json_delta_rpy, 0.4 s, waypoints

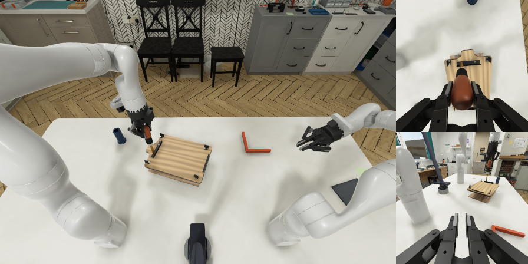R 345 -446 968, -31 92 -23, 95 32 0, 13. L 384 208 1022, 1 -2 -100, 92 -39 2, 34. Camera -84 -1 1581, 63 -1 -77, -1 -100 0

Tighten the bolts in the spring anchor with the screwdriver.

{"right": {"position": {"x": 0.1, "y": 0.1, "z": 0.0}, "rotation": {"roll": 0.1, "pitch": 0.0, "yaw": 0.0}}, "left": {"position": {"x": 0.4, "y": 0.0, "z": 1.8}, "rotation": {"roll": 0.0, "pitch": 0.2, "yaw": 0.0}, "grip": 0.00}}
